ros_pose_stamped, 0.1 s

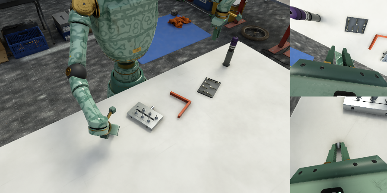R 477 -355 29, -32 34 -88, 72 69 0, 15. L 400 361 267, 0 0 -100, 30 -95 -1, 24. Base. Camera 1048 -539 911, -56 37 -74, 55 83 0
right_pose: {position: {x: 0.4769, y: -0.3553, z: 0.0286}, orientation: {x: -0.382, y: -0.892, z: -0.094, w: 0.222}}
right_gripper: {position: 0.0151}
left_pose: {position: {x: 0.4000, y: 0.3606, z: 0.2669}, orientation: {x: -0.989, y: -0.150, z: 0.001, w: 0.002}}
left_gripper: {position: 0.0242}
base: {forward: 0.0000, left: 0.0000, turn_left: 0.000}

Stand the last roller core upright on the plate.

right_pose: {position: {x: 0.4767, y: -0.3561, z: 0.0301}, orientation: {x: -0.382, y: -0.892, z: -0.095, w: 0.223}}
right_gripper: {position: 0.0002}
left_pose: {position: {x: 0.4000, y: 0.3605, z: 0.2669}, orientation: {x: -0.989, y: -0.150, z: 0.001, w: 0.002}}
